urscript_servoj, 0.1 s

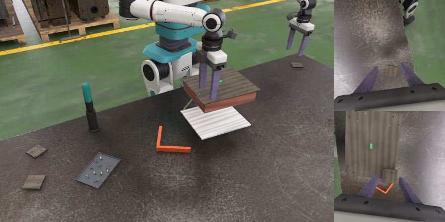R joints 98 52 -99 78 -85 88 -44, 535 -360 229, 0 0 -100, 94 -34 0, 70. L joints 97 65 -120 84 -84 68 -95, 466 456 107, -1 0 -100, -93 36 1, 80. Torso joints 405. Base. Camera 1108 -1078 802, -60 54 -59, 67 74 0
servoj([1.7082, 0.9000, -1.7275, 1.3559, -1.4772, 1.5424, -0.7738]) # right
rq_move(115) # right
servoj([1.6989, 1.1393, -2.0869, 1.4582, -1.4608, 1.1860, -1.6600]) # left
rq_move(95) # left
set_torso([0.405])
set_base([0.000, 0.000, 0.0000])

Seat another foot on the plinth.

servoj([1.7080, 0.8999, -1.7275, 1.3547, -1.4768, 1.5426, -0.7746]) # right
servoj([1.6277, 1.1171, -2.0719, 1.3275, -1.4345, 1.1432, -1.9850]) # left
set_base([0.000, 0.000, -0.0005])
